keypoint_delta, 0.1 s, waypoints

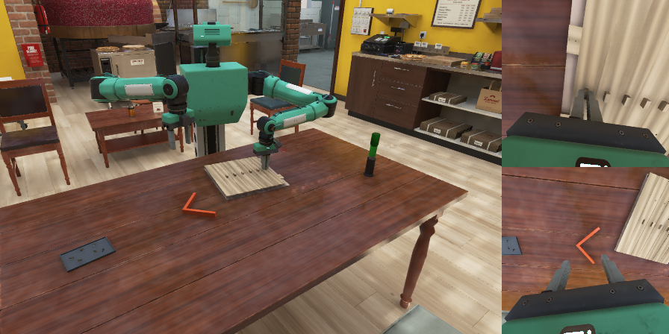R -256 476 1143, 0 100 0, 64 0 77, 60. L 75 712 1429, 0 100 0, -91 0 -42, 7. Base. Camera 747, 0 45 89, 100 -1 0

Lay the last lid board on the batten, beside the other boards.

R500500499500501502501499502 L500500500484500492517500508 B500500500
